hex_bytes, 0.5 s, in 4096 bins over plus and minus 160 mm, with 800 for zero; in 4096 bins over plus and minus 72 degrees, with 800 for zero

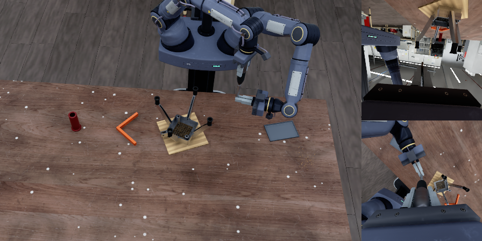R 277 1247 1165, -1 100 0, -61 0 -79, 31. L 283 1422 1163, -94 9 32, -32 0 -95, 4. Base. Camera 1661, 2 81 59, 100 -2 0

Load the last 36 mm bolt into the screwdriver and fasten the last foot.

7FD8068017FB7FE800FFF800800800800800800DDD800800800
